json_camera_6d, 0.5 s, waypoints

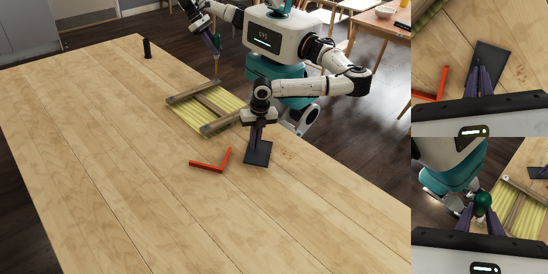R 57 -414 1462, 56 77 29, -45 58 -68, 32. L 192 33 1198, 0 76 65, 99 -10 12, 6. Base. Camera 839, -1 -76 -65
{"right": {"position": [0.057, -0.414, 1.462], "rotation": [0.692, -0.250, -0.677, -0.450, 0.584, -0.676], "gripper": 0.032}, "left": {"position": [0.192, 0.033, 1.198], "rotation": [-0.157, -0.642, 0.751, 0.988, -0.102, 0.120], "gripper": 0.006}, "base": [0.000, 0.000, 0.000]}

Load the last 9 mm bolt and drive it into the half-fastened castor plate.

{"right": {"position": [0.060, -0.410, 1.471], "rotation": [0.692, -0.250, -0.677, -0.450, 0.584, -0.676], "gripper": 0.000}, "left": {"position": [0.191, 0.037, 1.214], "rotation": [-0.157, -0.642, 0.751, 0.988, -0.102, 0.119], "gripper": 0.008}, "base": [0.000, 0.000, 0.000]}
